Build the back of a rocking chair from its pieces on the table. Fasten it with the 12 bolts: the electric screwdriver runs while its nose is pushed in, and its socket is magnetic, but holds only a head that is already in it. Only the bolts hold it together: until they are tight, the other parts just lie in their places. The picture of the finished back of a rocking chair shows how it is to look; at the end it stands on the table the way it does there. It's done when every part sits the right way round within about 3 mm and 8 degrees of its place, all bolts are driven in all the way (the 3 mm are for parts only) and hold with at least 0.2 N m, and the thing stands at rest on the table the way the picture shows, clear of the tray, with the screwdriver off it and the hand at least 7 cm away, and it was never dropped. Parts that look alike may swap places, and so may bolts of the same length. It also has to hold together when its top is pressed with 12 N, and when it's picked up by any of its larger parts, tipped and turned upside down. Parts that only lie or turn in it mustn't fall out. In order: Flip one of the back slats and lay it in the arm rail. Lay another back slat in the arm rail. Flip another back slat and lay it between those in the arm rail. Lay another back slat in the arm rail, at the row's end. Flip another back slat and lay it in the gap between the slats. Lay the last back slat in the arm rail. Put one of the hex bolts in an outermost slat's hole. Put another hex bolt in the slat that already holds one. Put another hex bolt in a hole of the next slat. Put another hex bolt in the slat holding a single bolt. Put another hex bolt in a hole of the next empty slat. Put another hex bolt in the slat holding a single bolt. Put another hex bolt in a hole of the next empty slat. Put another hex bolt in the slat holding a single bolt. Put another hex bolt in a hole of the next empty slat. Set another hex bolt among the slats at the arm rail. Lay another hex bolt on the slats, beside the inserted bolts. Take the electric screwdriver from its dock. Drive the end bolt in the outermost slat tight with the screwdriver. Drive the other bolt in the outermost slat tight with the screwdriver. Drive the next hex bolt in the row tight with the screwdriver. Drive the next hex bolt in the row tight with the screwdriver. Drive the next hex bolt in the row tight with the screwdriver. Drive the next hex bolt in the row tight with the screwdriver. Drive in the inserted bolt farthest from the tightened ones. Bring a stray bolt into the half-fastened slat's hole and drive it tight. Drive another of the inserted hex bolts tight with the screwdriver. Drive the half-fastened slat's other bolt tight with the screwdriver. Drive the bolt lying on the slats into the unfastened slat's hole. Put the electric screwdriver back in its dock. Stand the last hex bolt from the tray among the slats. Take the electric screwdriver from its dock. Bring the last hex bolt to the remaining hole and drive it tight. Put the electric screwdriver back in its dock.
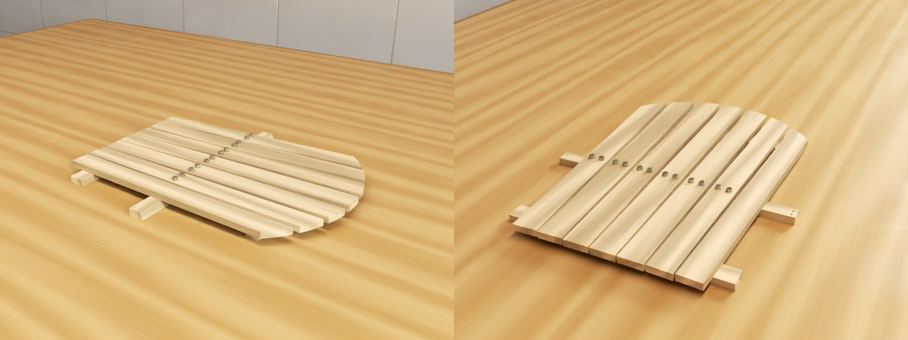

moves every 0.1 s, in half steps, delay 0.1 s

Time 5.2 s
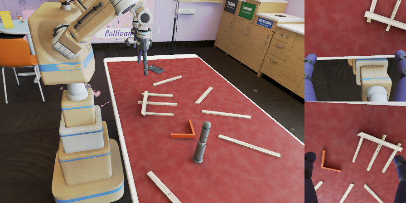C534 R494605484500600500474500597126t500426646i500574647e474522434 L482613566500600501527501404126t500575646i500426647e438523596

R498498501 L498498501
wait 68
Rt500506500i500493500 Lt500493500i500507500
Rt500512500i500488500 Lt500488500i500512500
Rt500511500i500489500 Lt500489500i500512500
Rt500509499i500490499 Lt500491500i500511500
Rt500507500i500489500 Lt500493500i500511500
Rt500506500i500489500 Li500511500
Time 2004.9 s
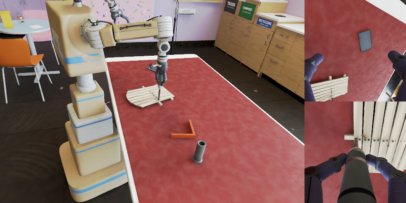C534 R522652531500600498450502586026t500481645i500523646e514557486 L451602650537590522571458557109t500563646i500438647e379525658

hold
hold
hold
hold
hold
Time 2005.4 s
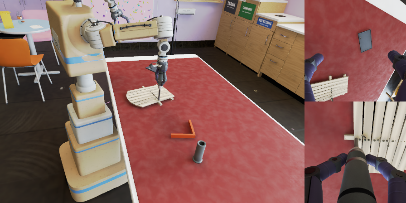C534 R522652531500600498450502586026t500481645i500523646e514557486 L451602650537590522571458557109t500563646i500438647e379525658

hold
R499510498
hold
hold
hold
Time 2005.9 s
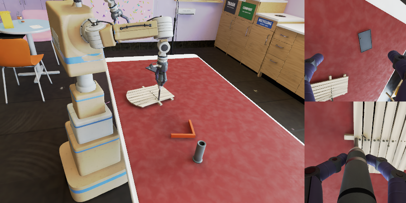C534 R522652531500600498450502586026t500481645i500523646e514558486 L451602650537590522571458557109t500563646i500438647e379525658

hold
hold
R497510497
hold
hold
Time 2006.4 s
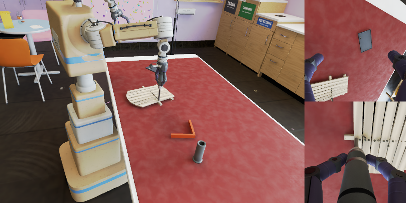C534 R522652531500600498450502586026t500481645i500523646e514558486 L451602650537590522571458557109t500563646i500438647e379525658

hold
hold
hold
Re507606479
Le505506503
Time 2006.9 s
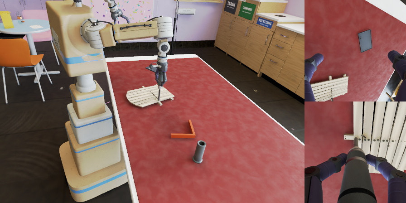C534 R522652531501600498449502586026t500481645i500523646e514558486 L451602650537590522571458557109t500563646i500438647e379525658

R501508490i500462480
hold
hold
hold
hold
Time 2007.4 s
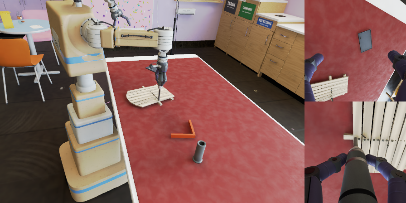C534 R522652532500600498450502586026t500480645i500523646e516569483 L451602650537590522571458557109t500563646i500438647e380525658

hold
hold
hold
hold
hold
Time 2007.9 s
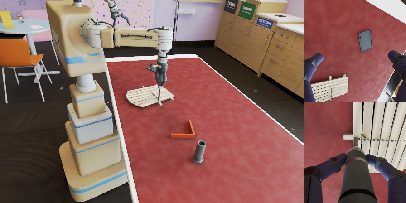C534 R522652532500600499450501586026t500480645i500523646e516569483 L451602650537590522571458557109t500563646i500438647e380525658

hold
hold
hold
hold
hold
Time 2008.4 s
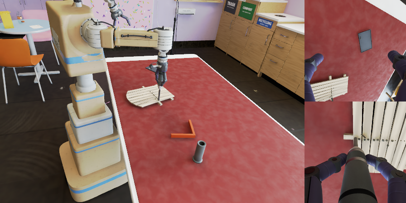C534 R522652532500600499450501586026t500480645i500523646e516569483 L451602650537590522571458557109t500563646i500438647e380525658

hold
hold
hold
hold
hold
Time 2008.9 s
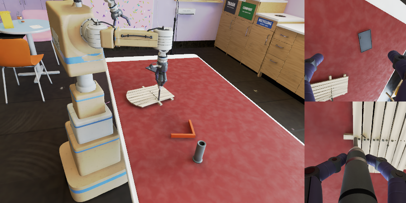C534 R522652532500600499450501586026t500480645i500523646e516569483 L451602650537590522571458557109t500563646i500438647e380525658

hold
hold
hold
hold
hold
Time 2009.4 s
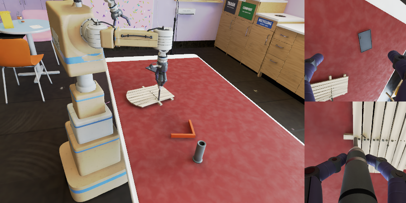C534 R522652532500600499450501586026t500480645i500523646e516569483 L451602650537590522571458557109t500563646i500438647e380525658

hold
hold
Rt500522491i500466484
Rt500516494i500474490
Rt500512496i500480493
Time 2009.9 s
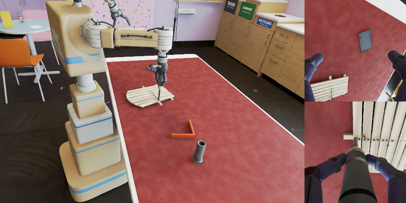C534 R522652532500600499450501586026t500480645i500523646e516569483 L451602650537590522571458557109t500563646i500438647e380525658

Rt500509497i500484495
Rt500507498i500487496
R499508496t500505499i500489497
R503508497t500504499i500491498
R504508499i500492498
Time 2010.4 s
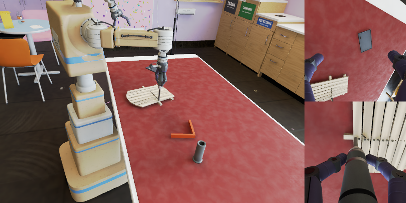C534 R522652532500600498450502586027t500480645i500524646e516569483 L451602650537590522571458557109t500563646i500438647e380525658

R504508499t500503499i500493498e500498508
Rt500503500i500494499
hold
Rt500503500i500494499
hold
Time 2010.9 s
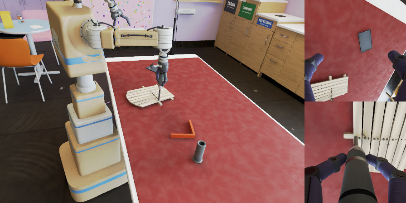C534 R523652532500600498450502586029t500479646i500524647e515568484 L451602650537590522571458557109t500563646i500438647e379526658

Rt500502499i500495499
hold
hold
Rt500509497i500485496
Rt500518493i500472489
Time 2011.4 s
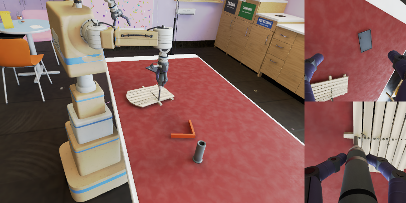C534 R523652532500600498450502586029t500479646i500524647e515568484 L451602650537590522571458557109t500563646i500438647e379526658

Rt500527488i500460480
hold
hold
hold
Rt500525488
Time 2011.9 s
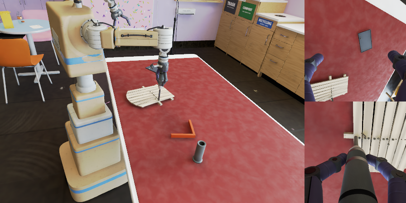C534 R523652532500600498450502586026t500481645i500523646e515568484 L451602650537590522571458557109t500563646i500438647e379526658

hold
hold
hold
hold
hold
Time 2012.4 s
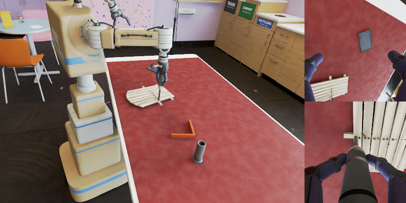C534 R523652532500600498450502586026t500481645i500523646e515568484 L451602650537590522571458557109t500563646i500438647e379526658

hold
hold
hold
hold
hold
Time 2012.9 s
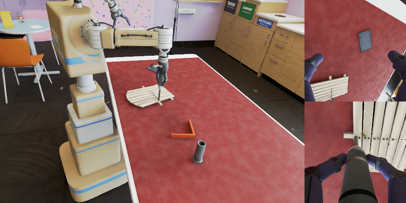C534 R523652532500600498450502586026t500481645i500523646e515568484 L451602650537590522571458557109t500563646i500438647e379526658

hold
hold
hold
hold
hold
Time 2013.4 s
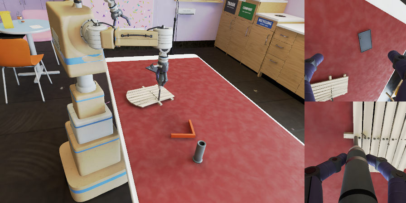C534 R523652532500600498450502586026t500481645i500523646e515568484 L451602650537590522571458557109t500563646i500438647e379526658

hold
hold
hold
hold
hold
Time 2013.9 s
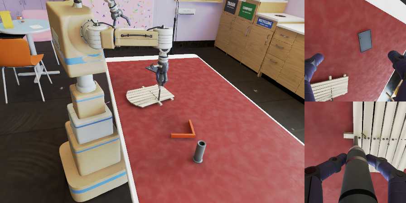C534 R523652532500600498450502586026t500481645i500523646e515568484 L451602650537590522571458557109t500563646i500438647e379526658

hold
R499506496
R499500496
R500496494502500500500e499490496
R503496488507500504500
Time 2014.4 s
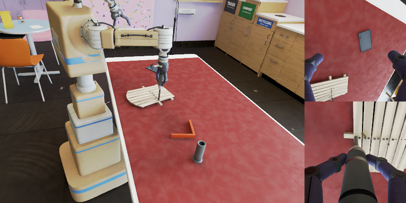C534 R523652532500600498450502586026t500481645i500523646e515568484 L451602650537590522571458557109t500563646i500438647e379526658

R507500481513500505500e500492461
R511504472516500508500e499492446 Le502506499
R514504470520500511500
R512504468520500511500
R514502469520500511500
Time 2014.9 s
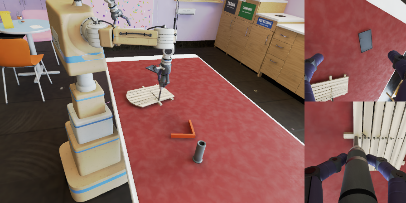C534 R526652528493599510450488586026t500481645i500523646e515566473 L451603650537591522571458557109t500563646i500438647e380525659

R514508470520500511500
R514510470520500511500
R511510472520500511500
R510508478516500510500
R503502486509500504500
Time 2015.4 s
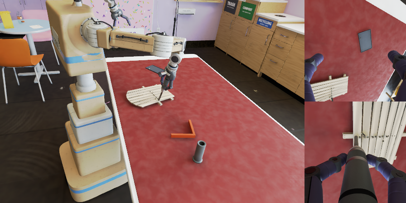C534 R529653522482594528452467581026t500481645i500523646e513569459 L452602650537590522571458557109t500563646i500438647e380525659

R499496496
R496488499
R498482500498500500500
R498478500
R495476503499500498500
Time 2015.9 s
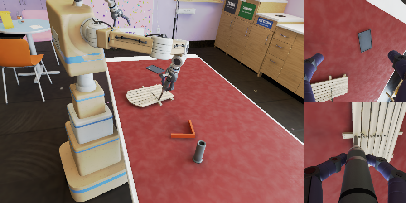C534 R530653520480593532453462580026t500481645i500523647e512569456 L452602650537590522571458557109t500563646i500438647e380525659

R489476512491500494500e504480516
R482478522484500490500 Le503504497
R473478532477500484500
R469478542474500479500
R465488541474502479500
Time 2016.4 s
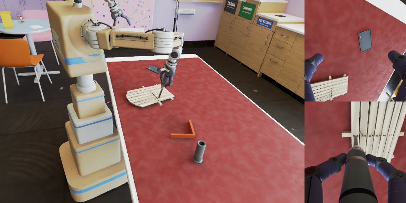C534 R527648524487597523451474583026t500481645i500523646e513564462 L452602650537590522571458557109t500563646i500438647e379525658

R470490538476502481500e507472586
R477494527481500485500
R483496518486500490500e498478557
hold
hold
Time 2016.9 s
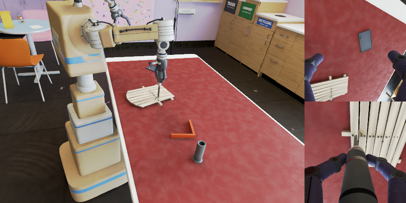C534 R521647533503600503449498586026t500481645i500523646e515558480 L452602650537590522571458557109t500563646i500438647e379525658

hold
hold
hold
hold
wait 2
R496496499500500498500
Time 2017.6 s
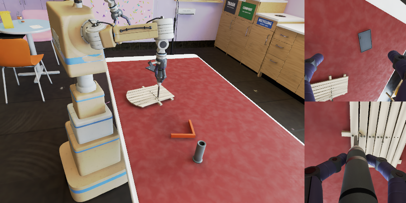C534 R521647533503600503449499586026t500481645i500523646e515557481 L452602650537590522571458557109t500563646i500438647e379526658

hold
hold
hold
hold
hold
hold
Rt500526487
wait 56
Ri500462481
hold
hold
hold
R498500500
R496506499
R496510499
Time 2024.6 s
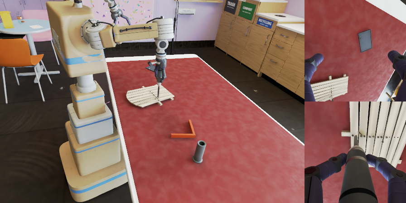C534 R521647533503600503449499586026t500481645i500523647e515558481 L452602650537590522571458557109t500563646i500438647e379526658

R498510500
R498508500
R497506497
R497510497
R499508498
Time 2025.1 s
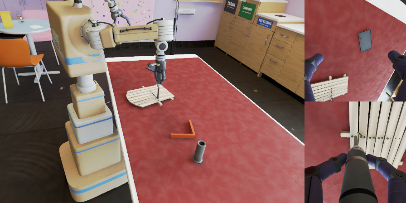C534 R521650533503600503449499586026t500481645i500523646e515559482 L452602650537590522571458557109t500563646i500438647e379526658

R499506498
R499506498
R499506498
R499506498
R497508497
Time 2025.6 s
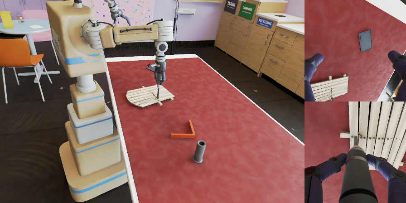C534 R521651533503600503449499586026t500481645i500523646e515560482 L452602650537590522571458557109t500563646i500438647e379526658

hold
R499508498
R499508496
hold
R497510497
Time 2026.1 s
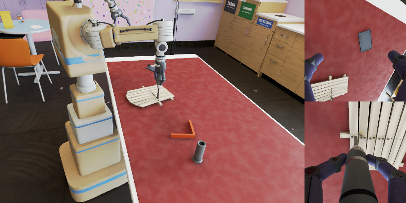C534 R521651533503600503449500586026t500481645i500523646e515560482 L451602650537590522571458557109t500563646i500438647e379526658

hold
hold
hold
R499510496
hold
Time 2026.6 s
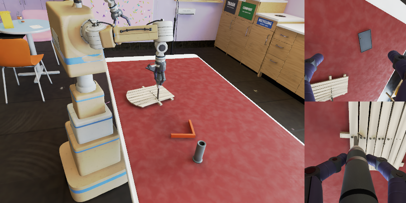C534 R521652533504600503449500586026t500481645i500523646e515561482 L451602650537590522571458557109t500563646i500438647e379526658

hold
hold
R497510495
hold
hold
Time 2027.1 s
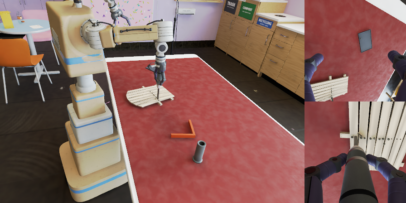C534 R521652533503600503449499586026t500481645i500523646e515561482 L452602650537590522571458557109t500563646i500438647e379526658

hold
R499510498
hold
R497510495
R497510495
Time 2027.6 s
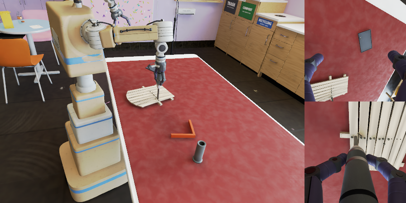C534 R521652533503600503449499586026t500481645i500523646e515561483 L451602650537590522571458557109t500563646i500438647e379526658

hold
hold
hold
hold
R497510497
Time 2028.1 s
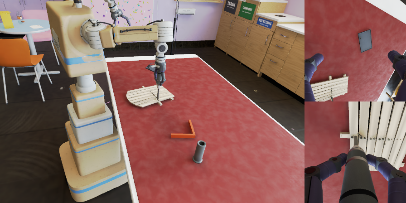C534 R521652533503600503449499586026t500481645i500523646e515561482 L452602650537590522571458557109t500563646i500438647e379526658

hold
R497510495
hold
R499510496
hold
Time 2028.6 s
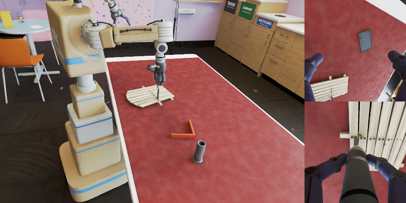C534 R521652533504600503449499586026t500481645i500523646e515561482 L451602650537590522571458557109t500563646i500438647e379526658

hold
Re503596486
Le506498501
Rt500525488i500462480
hold
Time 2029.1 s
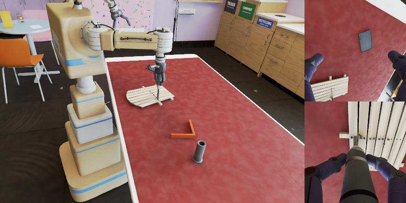C534 R521652533503600503449499586026t500481645i500523646e516571481 L451603650537591522571458557109t500563646i500438647e379527658

hold
hold
R497510495
hold
hold
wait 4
